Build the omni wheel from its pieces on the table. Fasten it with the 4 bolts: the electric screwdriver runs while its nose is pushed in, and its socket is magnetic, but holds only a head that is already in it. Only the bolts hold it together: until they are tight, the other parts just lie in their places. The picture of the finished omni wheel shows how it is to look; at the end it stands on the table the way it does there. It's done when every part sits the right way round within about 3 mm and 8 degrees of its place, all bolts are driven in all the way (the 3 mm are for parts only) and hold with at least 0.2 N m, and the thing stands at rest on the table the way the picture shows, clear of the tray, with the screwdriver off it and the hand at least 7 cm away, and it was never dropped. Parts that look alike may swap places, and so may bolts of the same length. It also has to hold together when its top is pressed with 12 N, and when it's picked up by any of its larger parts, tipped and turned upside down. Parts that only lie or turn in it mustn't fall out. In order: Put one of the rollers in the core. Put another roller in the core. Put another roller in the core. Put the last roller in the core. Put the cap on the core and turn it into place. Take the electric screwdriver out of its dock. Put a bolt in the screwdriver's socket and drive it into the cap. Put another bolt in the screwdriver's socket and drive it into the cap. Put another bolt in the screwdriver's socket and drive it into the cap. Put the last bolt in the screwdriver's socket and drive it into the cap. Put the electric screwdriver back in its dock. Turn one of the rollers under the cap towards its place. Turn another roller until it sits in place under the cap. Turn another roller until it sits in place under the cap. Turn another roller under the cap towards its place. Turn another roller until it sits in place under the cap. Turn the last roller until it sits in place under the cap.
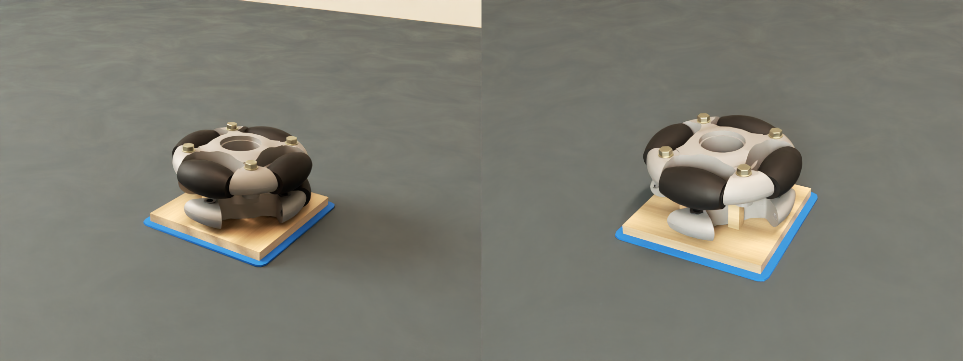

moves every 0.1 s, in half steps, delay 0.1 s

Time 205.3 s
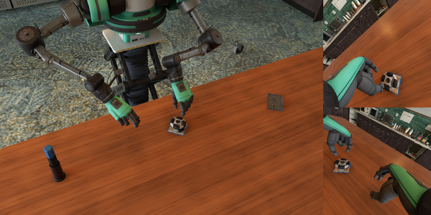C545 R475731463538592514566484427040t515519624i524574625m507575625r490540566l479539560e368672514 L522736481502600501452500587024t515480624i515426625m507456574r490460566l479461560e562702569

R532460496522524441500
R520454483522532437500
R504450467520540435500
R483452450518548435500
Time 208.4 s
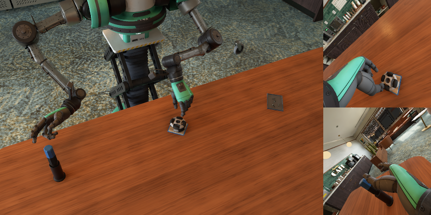C545 R399724433524512404403499475053t571570600i533636605m506641614r482593622l467566604e361670523 L522736481502600501452500587024t515480624i515426625m507456574r490460566l479461560e562702569

Rt499509492i501507491m499509489r497533476l490538477
Rt500502498r499511488l498510488
hold
Rm500501499
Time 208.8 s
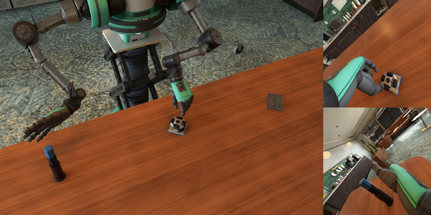C545 R399724433524512404403499475048t569587586i534644596m505656598r477647595l451621586e361670523 L522736481502600501452500587024t515480624i515426625m507456574r490460566l479461560e562702569

Rr500501499
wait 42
Lt500502501i500498501
Lt500509502i500489502
Lt500520501i500479501
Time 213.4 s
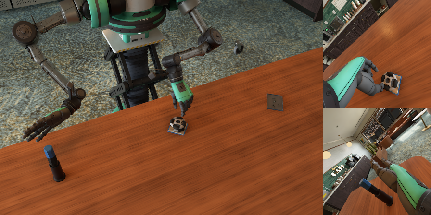C545 R399724433524512404403499475048t569587586i534644597m505657597r477648593l451621585e361670523 L522736481502600501452500587026t514482625i515425626m507456574r490460566l479461560e562702569

Lt501526498i501474498
Lt501523497i501479497
hold
hold
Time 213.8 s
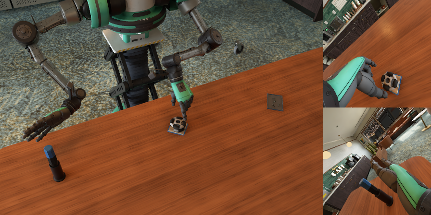C545 R399724433524512404403499475048t569587586i534644597m505657597r477648593l451621585e361670523 L522736481502600501452500587068t515509624i515396624m507456574r490460566l479461560e562702569

hold
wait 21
R503498492498500500500
R505496477492500501500e506532503
R506496455484500502500
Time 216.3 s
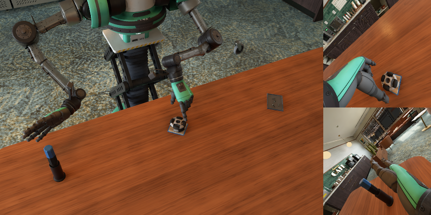C545 R400724432524511404403499475048t569587586i534644597m505657597r477648593l451621585e362673523 L522736481502600501452500587071t515512623i516396624m507456574r490460566l479461560e562702569

R508496436476500501500
R510492424470500502500
R512492422470500504500
R515492431476500503500
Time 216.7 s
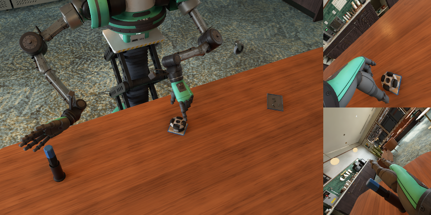C545 R402722418524494403403493476048t569587586i534644597m505657597r477648593l451622585e370689521 L522736481502600501452500587071t515512623i516396624m507456574r490460566l479461560e562702569

R517492447484500502500
R519494461490500501500
R520494469
R521496473e526508482
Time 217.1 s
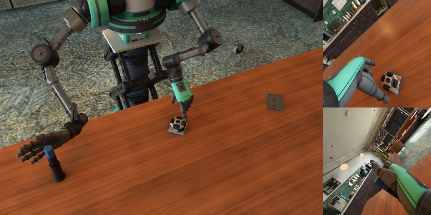C545 R405721407525484404403489477048t569587586i534644597m505657597r477648593l451622585e378696518 L522736481502600501452500587071t515512623i516396624m507456574r490460566l479461560e562702569

R519496477
R514496484
hold
Rl499503495
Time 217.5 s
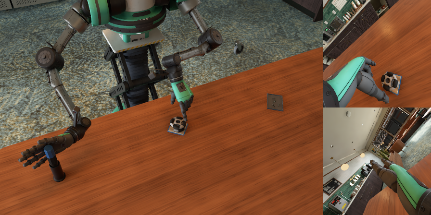C545 R409720403525484404403489477048t569587586i534644597m505657597r477648593l451622585e382697516 L522736481502600501452500587071t515512623i516396624m507456574r490460566l479461560e562702569

Rl499504494
Rl499504494
R500498500l500501498
Rt499501500i499497503m500498503l500501498
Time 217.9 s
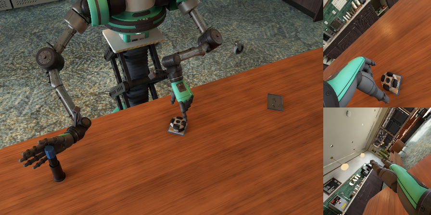C545 R409720403525484404403489477048t569587586i534644597m505657597r477648593l451624582e382697516 L522736481502600501452500587071t515512623i516396624m507456574r490460566l479461560e562702569

Rt499503498i495477514m500484515r501494506l500499501
Rt497505496i491453514m500457522r505471520l505488510
Rt496507495i491447505m499438513r508446518l512467515
Rt496505496i494461493m499447500r508447506l514454507
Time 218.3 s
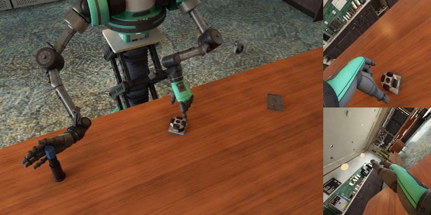C545 R409720403525484404403489477012t567591584i527608613m505628618r480631608l454616591e382697516 L522736481502600501452500587071t515512623i516396624m507456574r490460566l479461560e562702569

Rm500471494r505460494l510464497
Rl506478493
Rm500495497r501491496l503489495
Rt500501499l503491495
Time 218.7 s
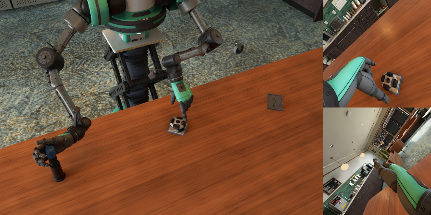C545 R409720403525484404403489477000t564595581i523581605m505587613r486580607l467571592e382697516 L522736481502600501452500587071t515512623i516396624m507456574r490460566l479461560e562702569

Ri500490495m500488493r501489495l501497498
R500500502i499479485m500477484r501478485l500501500
Ri499477479m500474477r501476477l499503502
Ri500481477m500479474r500481475
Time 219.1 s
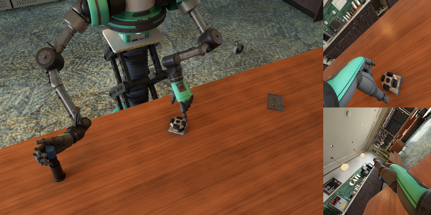C545 R409720403525484404403489477000t564596580i522566596m505568601r488563596l469567590e381697516 L522736481502600501452500587071t515512623i516396624m507456574r490460566l479461560e562702569

Ri501498498m501498498r500499498l500496497
Rt498501500i501499498m500499498r500499498l501495496
Rt497501500i500499497m500499498r500499498l501495496
Rt497502499i500498496m500498496r500498497l501496498
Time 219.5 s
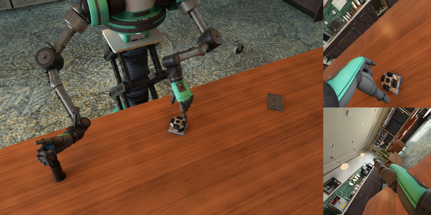C545 R408720403525484404403488477000t563596580i523557587m505557589r488554584l469564587e381697516 L522736480502600501452500587071t515512623i516396624m507456574r490460566l479461560e562702569

R502498502t497502499i500497496m500498496r500498496l501496497
R500498502t496502499i500498496m500498496r500498496l501496497
Rr500498496l500497498
R500498502i500498496m500498496l500498499
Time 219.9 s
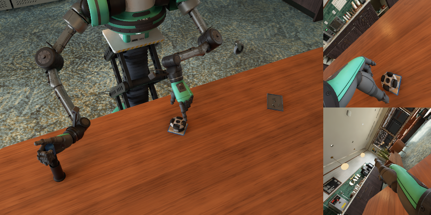C545 R408720402525484404403488477000t559599579i522555584m505554583r488550580l470560584e381697516 L522736480502600501452500587071t515512623i516396624m507456574r490460566l479461560e562702569

R500498500t497501500i500498496m500498496r500499497l500498499
R498498500m500498496r500499497
Ri500498496m500498496r500499497l500498499
Rm500499496r500499497l500498499
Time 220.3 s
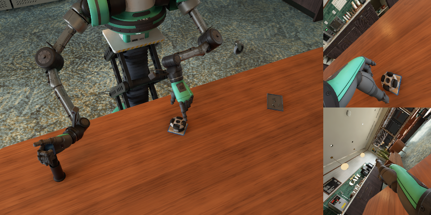C545 R408720402525484404403489477000t556600578i522553582m505551581r488549579l470558583e381697516 L522736480502600501452500587071t515512623i516396624m507456574r490460566l479461560e562702569

Rt502499500i500498496m500499496r500499497
Rt505498501m500499496r500499496l500498499
Rt507496501i500498496m500499496l501498499
Rt507497501m500499496r500499497
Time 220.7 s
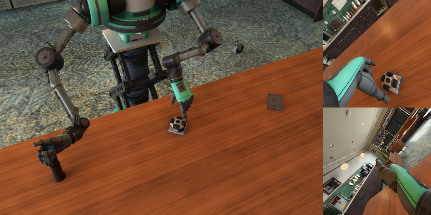C545 R407720402525484404403489477000t559598579i522551581m505550580r488547578l470556582e381697516 L522736480502600501452500587071t515512623i516396624m507456574r490460566l479461560e562702569

R503496504m500499496r500499497l500499499 Lt500497501i500504501
R501482504i500498496m500499496l500499499 Lt500491501i500509501
R500466502r500499497 Lt500489501i500512500
R500448502t499500500m500499496l500499499 Lt500489500
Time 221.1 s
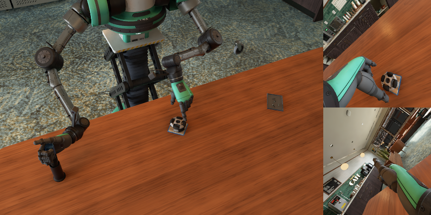C545 R407718402525484404403489477000t566595580i522550580m505548579r488546577l470554581e380695516 L522736480502600501452500587061t515506624i516405627m507456574r490460566l479461560e562702569

R500436500i500499497r500499497 Lt500490497i500503498
R502426500l500499499 Lt500489492i500505491
R502418500i500499497m500499496e473458497 Lt500487483i500511483
R502414500 Lt500490485i500511483
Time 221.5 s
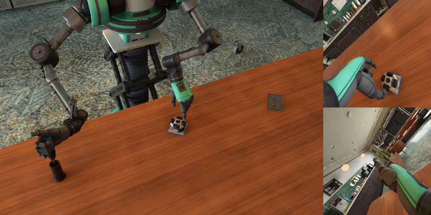C545 R408705402524484404403489477000t565595580i522549579m505547578r488544576l470553580e374689516 L522736480502600501452500587042t516492620i516414622m507456574r490460566l479461560e562702569

R504420499r500500497l500499499 Lt501490490i501510490
R504440499i500499497 Lt501489496i501510497
R500460500r500500497 Lt501489499i501511500
R498480498 Lt501490499i502512500
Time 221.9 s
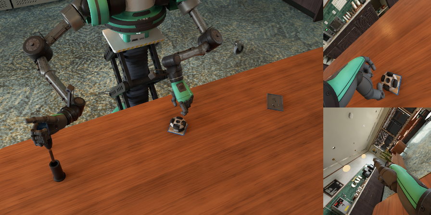C545 R408690402525484404403489477000t565595580i522548579m505546578r488544576l470553579e371683516 L522736481502600501452500587021t517478607i517428608m507456574r490460566l479461560e562702569

R500492500m500500497 Li501505500
Li501505500
Lt500496500
Rr500500498 Lt500501499i501507498r500500499l500500499
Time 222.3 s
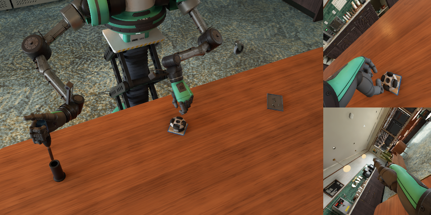C545 R408689402525483404403489477000t565595580i522548579m505546578r488544576l470553579e371683516 L522736480502600501452500587009t518470606i518437608m507456574r490460566l479461560e562702569

Lt501491495i503515492m500500497r500500497l500500498
Lt502482490i504520487l501500497
Lt499503501i498495502m499500500r500500499l500500499
Lt499505504i497488507m500500503r500500502l500500502
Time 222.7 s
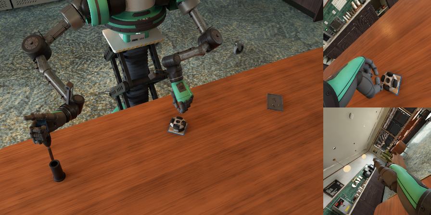C545 R408689402525483405403489477000t565595580i522547579m505546578r489543576l470553579e371683516 L522736480502600501452500587000t518462602i521450602m507456571r490460563l479461557e562702569

Lm500500502l500500502
Li499495502m500500501
Lr500500501
hold
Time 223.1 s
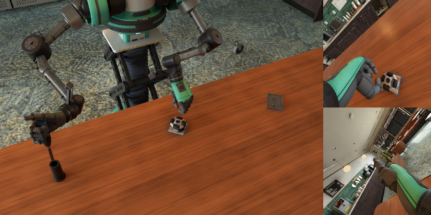C545 R408689402525483405403489477000t565595580i522547579m505546578r489543576l470553579e371683516 L522736480502600501452500587005t517468606i518438608m506456574r490460566l479461559e562702569

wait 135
B500501500
B501507500
B502517500
B504529500
B505539500
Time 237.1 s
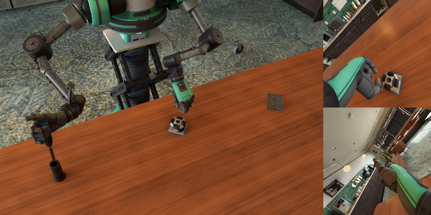C545 R411690403525483404403489477000t565595580i522547579m505546578r489543576l470553579e378683518 L526736482502600501452500587005t517468606i518438608m506456574r490460566l479461559e568702571

B506548499
B507556499
B508562499
B509565499
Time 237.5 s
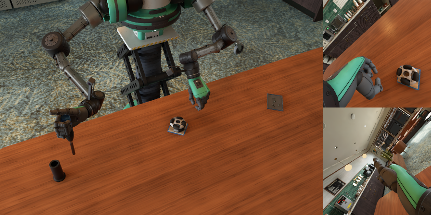C545 R432689411524483404403489477000t565595580i522547579m505546578r489543576l470553579e399683526 L547736489502600501452500588005t517468606i518438608m506456574r490460566l479461559e590702579

B509566499
B509566500
B508563500
B507558499
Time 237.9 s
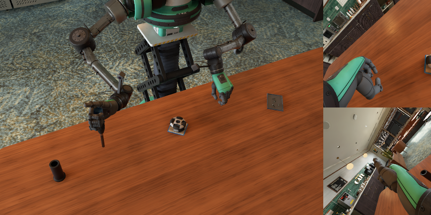C545 R459689420524483404403489477000t565595580i522547579m505546578r489543576l470553579e426683535 L574736498502600501452500588005t517468606i518438608m506456574r490460566l479461559e616702588

B506551499
B505542500
B504531500
B503520500
